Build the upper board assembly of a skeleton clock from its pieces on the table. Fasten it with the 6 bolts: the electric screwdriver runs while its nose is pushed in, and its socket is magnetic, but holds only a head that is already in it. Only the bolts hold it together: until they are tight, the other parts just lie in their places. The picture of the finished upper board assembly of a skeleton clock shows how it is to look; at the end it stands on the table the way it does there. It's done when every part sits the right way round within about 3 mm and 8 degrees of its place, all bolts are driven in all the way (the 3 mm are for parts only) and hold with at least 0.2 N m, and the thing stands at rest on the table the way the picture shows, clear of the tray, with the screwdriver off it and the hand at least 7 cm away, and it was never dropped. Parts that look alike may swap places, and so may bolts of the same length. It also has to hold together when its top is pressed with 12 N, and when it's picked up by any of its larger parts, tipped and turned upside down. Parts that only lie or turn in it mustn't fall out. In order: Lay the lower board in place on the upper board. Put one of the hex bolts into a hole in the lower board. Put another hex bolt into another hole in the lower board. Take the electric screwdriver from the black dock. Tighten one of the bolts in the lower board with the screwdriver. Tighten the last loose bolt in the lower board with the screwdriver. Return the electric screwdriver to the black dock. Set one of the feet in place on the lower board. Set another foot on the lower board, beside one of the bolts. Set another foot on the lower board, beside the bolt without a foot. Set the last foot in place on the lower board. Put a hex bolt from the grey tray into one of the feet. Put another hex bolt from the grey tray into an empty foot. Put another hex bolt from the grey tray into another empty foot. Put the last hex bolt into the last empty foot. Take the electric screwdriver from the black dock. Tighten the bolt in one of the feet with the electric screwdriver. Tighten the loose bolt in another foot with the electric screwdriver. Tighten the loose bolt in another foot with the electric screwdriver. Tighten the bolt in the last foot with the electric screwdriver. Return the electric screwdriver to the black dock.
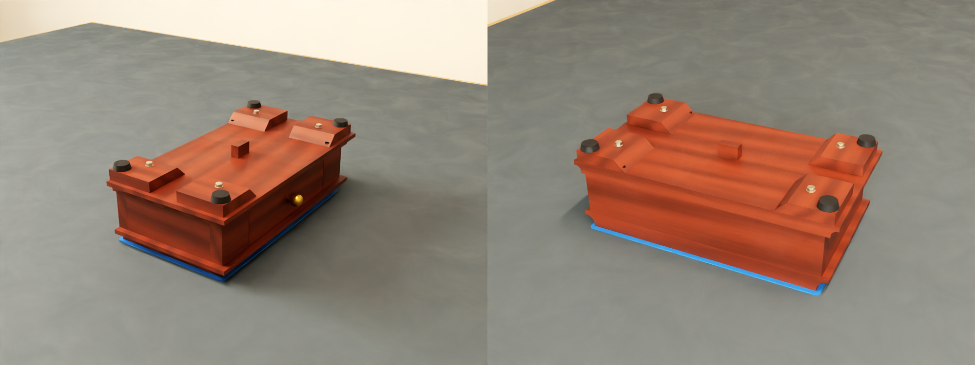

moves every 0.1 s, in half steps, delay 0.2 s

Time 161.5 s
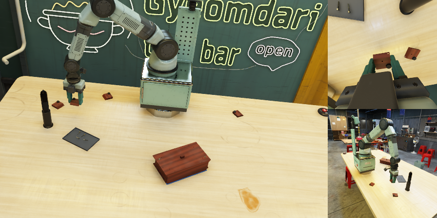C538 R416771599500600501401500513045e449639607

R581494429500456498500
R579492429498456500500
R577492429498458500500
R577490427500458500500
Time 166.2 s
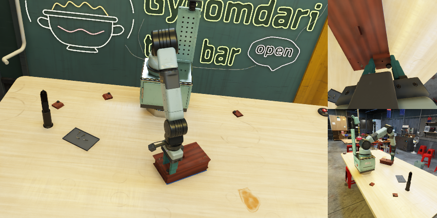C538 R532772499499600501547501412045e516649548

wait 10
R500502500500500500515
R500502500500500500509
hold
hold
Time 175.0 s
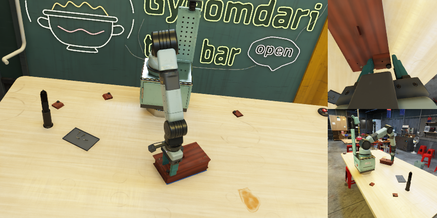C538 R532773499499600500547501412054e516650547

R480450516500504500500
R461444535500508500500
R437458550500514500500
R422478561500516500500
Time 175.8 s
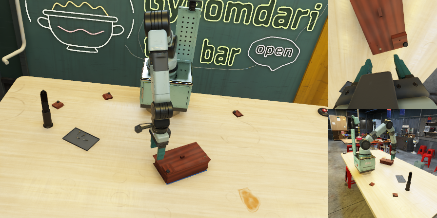C538 R516761512499600500536500407064e507635559

R417508569500518500500
R419508569500516502500
R416506567500518500500
R414506566500518500500
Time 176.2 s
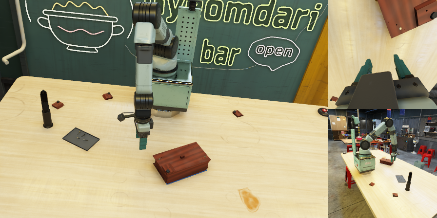C538 R498762527500600500523500403064e497631565

R414506566502518500500
R416508567502518500500
R416508567500518500500
R417508569500518500500
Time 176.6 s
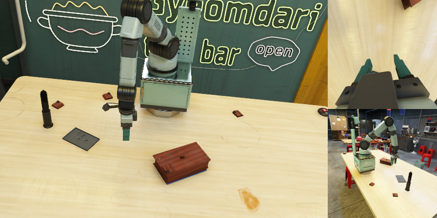C538 R480763540500600500511500401064e486629572

R415506571500518500500
R418504567500518500500
R415504569500518500500
R413504572500518502500
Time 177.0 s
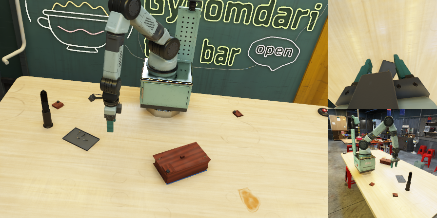C538 R463765554501600500497500400064e473630581

R415504573500518502500
R415504569502518500500
R416504567502518500500
R416506567500518500500
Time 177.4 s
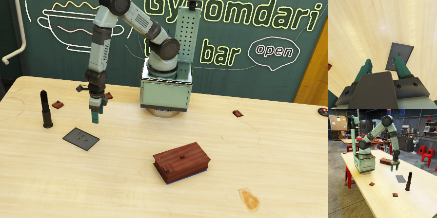C538 R445765569500600500485500401064e462631594

R413506572500518500500
R415504571500516500500
R415502569500518500500e471520552
R416500567500518502500
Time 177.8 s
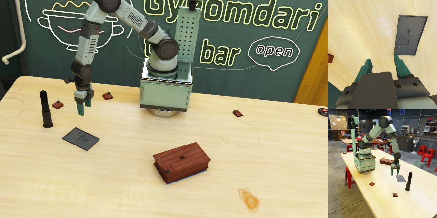C538 R427766583501600500472500404064e453634607

R415502569500518502500
R417504569500518500500
R420510565500518500500
R424516559500516500500
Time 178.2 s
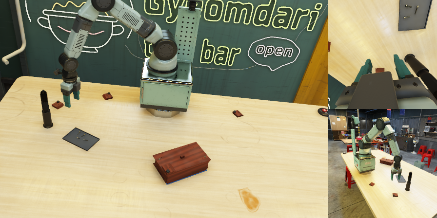C538 R409767597500600500460500408064e447639618

R433522554500514500500
R444528545500512502500
R461536531502508502500
R476544522502506500500
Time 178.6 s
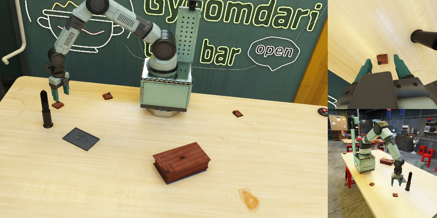C538 R393770609501600499449500414064e440648627

R489538511
R497530506
hold
R502504498
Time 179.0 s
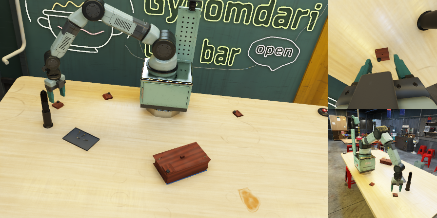C538 R387778614501600500445501416064e436656629

R500500498
hold
hold
hold
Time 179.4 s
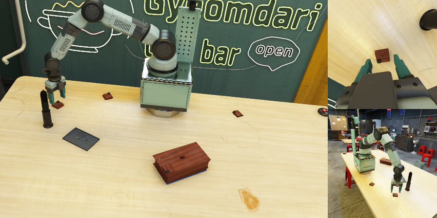C538 R387780614501600500445500416064e436657629

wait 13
R500504500500500500496
R500512502
R500524502500502500500
R498532502
R498536502
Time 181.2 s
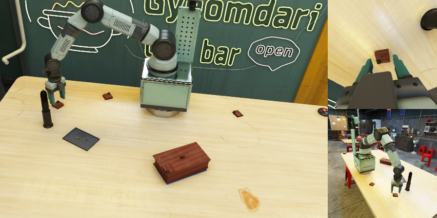C538 R387781614501600500445500416060e435658629

R498528502
R500518500
hold
hold
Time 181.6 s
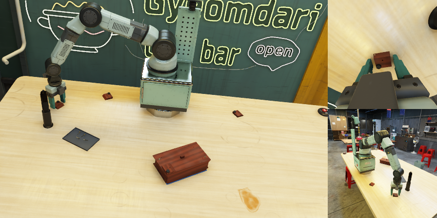C538 R387788614501600500445501417060e433663628

R500500500500500500460
R500500500500500500460
R500500500500500500460
R500500500500500500460
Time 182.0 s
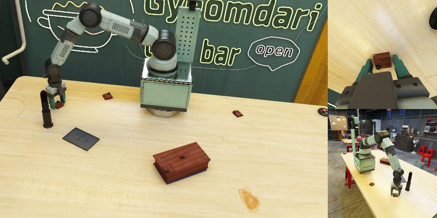C538 R387788614501600500445500417058e433664628

R500500500500500500490
R500500500500500500490
R500500500500500500490
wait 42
R500498500
R500484500
R500468498500502502500
R509444487504514504500
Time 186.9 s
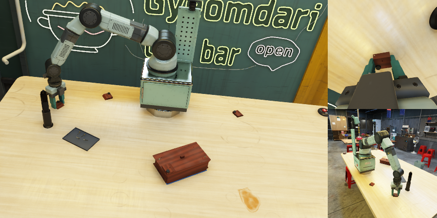C538 R387788614501600500445500417045e433664628

R522428474507530509500
R538430461513546513500
R550444454519558516500
R557454449523564516500
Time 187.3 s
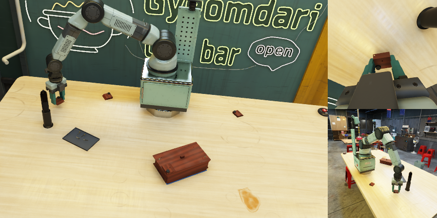C538 R389778612497600502436500423045e437653623

R557462451525566512500
R559466451527566509500
R561464449528566507500
R565462448528566505500
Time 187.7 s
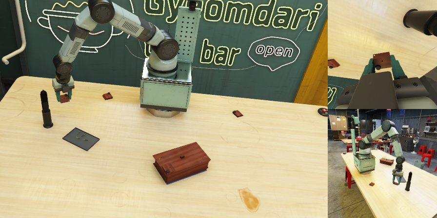C538 R400768602491598520409500458045e450642597

R567464450530566501500
R569462448530568497500
R573460444529568493500
R574458442527568488500e522528456
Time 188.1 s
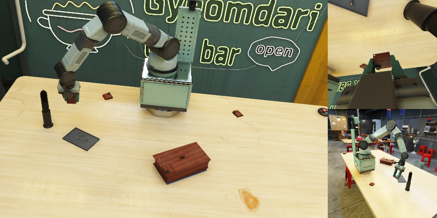C538 R413760592502591541400500504045e464643576

R572462442525566486500
R570464442522566484500
R572464440520568480500
R572462436518568478500
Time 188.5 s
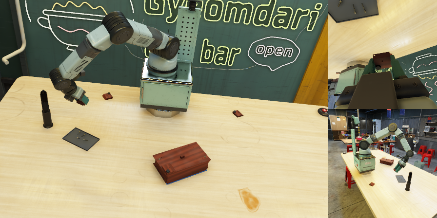C538 R429751580529581551414500550045e470648566

R573460432516568475500
R571458430513568473500
R569458428511568471500
R565460428507568470500
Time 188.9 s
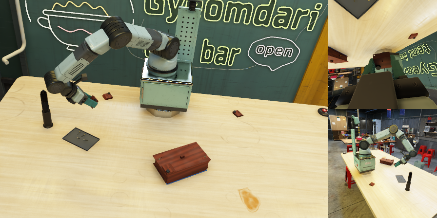C538 R443743568562568540446499584045e468652565

R563460427503568470500
R563456425499570470500
R561456427497568472500e510466517
R557458427492568473500
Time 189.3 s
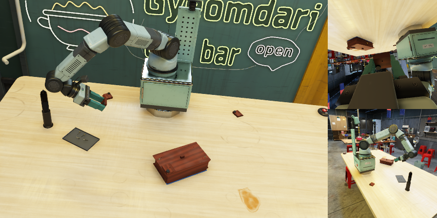C538 R458735553585551508491499600045e467651567

R553458427490568473500
R549460428486568475500
R549460428484568476500
R549460426480568478500
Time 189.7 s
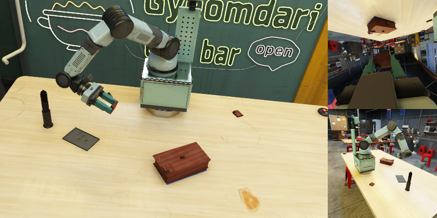C538 R470726538587533464538499592045e470643571

R544464432480564482500
R537470443481556486500e530476501
R528476454485546489500
R519486468489532493500
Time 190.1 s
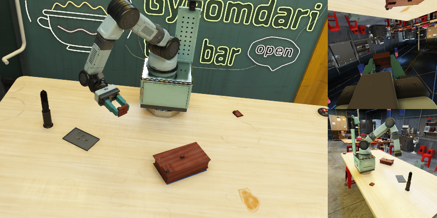C538 R481717523564514424576500565045e475634574

R514494479492522497500
hold
R502500498498504500500
hold
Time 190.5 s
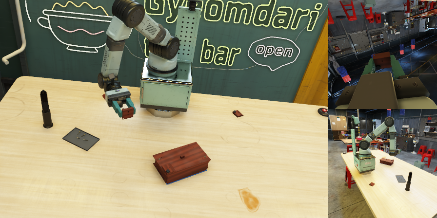C538 R486714515543504410590500543045e479632573

hold
R500500500
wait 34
R502500500502498500500
R514508499506494503500
R530516501514486505500
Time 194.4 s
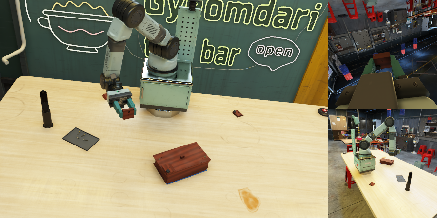C538 R486714515542503409591500542045e479633573

R558528501523472512500
R580536501530462519500
R592544502534456525500
R596548507535452531500
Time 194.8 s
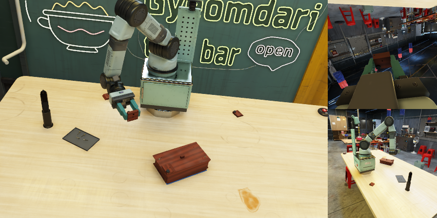C538 R492717515551513415586500552045e483631572

R598550509533450535500
R598548509531450537500
R596548507529450539500
R596548507524450542500e590494484
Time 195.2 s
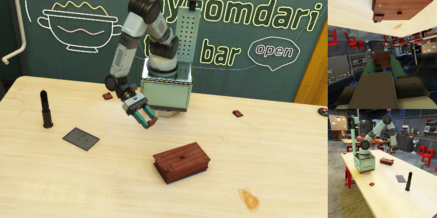C538 R512727517569544443563500577045e497626571

R592548508520450544500
R588548508516452546500
R584548506510452547500
R582546504506450547500
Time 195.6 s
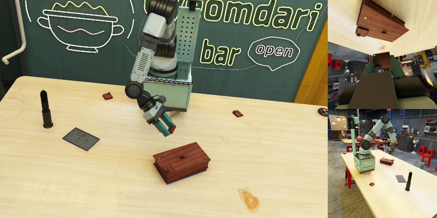C538 R532737519566572478532499595045e514625568

R582544504502450546500
R580542503500452546500
R582542502494452548500
R576540499490454545500
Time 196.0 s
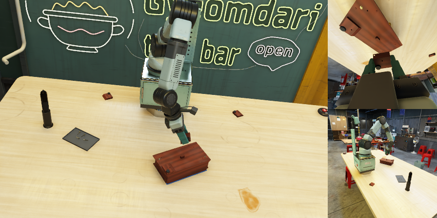C538 R549747520542591502496500600045e535628566

R570542498489458537500
R555542497489468529500
R534544497492480519500
R518542496495488510500
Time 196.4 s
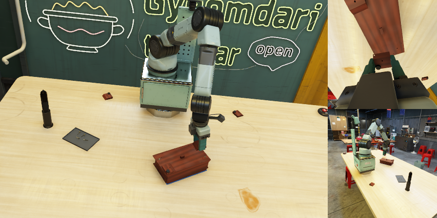C538 R565756520510599505464499593045e559635570

R508540497498494504500
R506540499
R504536500
R502526500500500500500
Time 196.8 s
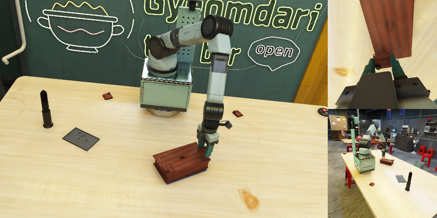C538 R570765519500600501454499589045e568642570

R502514500
hold
hold
hold
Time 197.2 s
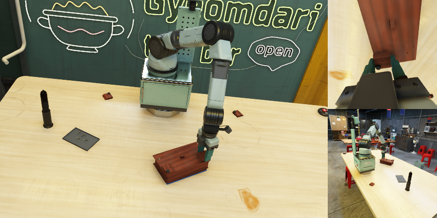C538 R571770519500600501454499589045e569646567

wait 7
R500502500
R498506500500498500500
R498510500
R500508500
R500506500
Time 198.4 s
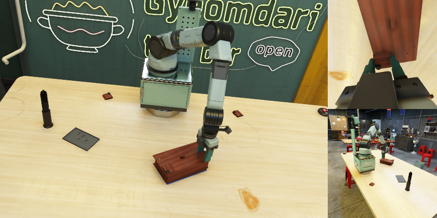C538 R570771519500600501453499588045e569646567

R500506500
hold
hold
hold
